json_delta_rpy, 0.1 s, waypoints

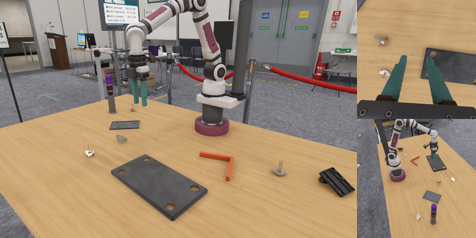R 355 -119 971, -1 0 -100, 4 100 0, 36. Camera 907 504 1232, -73 -57 -38, -62 79 0

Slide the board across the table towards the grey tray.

{"arm": {"position": {"x": 31.6, "y": 26.5, "z": -85.5}, "rotation": {"roll": 0.3, "pitch": -0.6, "yaw": 2.2}}}
